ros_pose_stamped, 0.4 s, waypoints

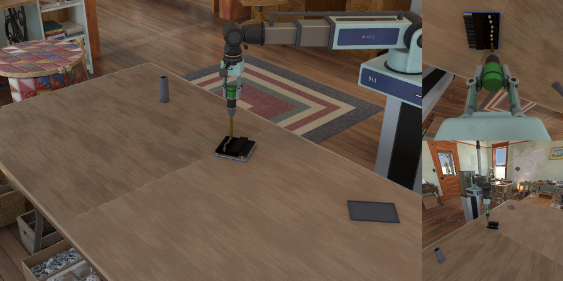R 579 -371 208, 0 -1 -100, 50 -87 1, 35. Base. Camera 1782 924 1040, -56 -66 -50, -76 65 -1
pose: {position: {x: 0.5790, y: -0.3713, z: 0.2084}, orientation: {x: 0.966, y: 0.259, z: 0.000, w: 0.004}}
gripper: {position: 0.0349}
base: {forward: 0.0000, left: 0.0000, turn_left: 0.000}

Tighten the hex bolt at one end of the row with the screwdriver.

pose: {position: {x: 0.5790, y: -0.3713, z: 0.2041}, orientation: {x: 0.966, y: 0.258, z: 0.002, w: 0.000}}
gripper: {position: 0.0204}
base: {forward: 0.0000, left: -0.0006, turn_left: 0.000}
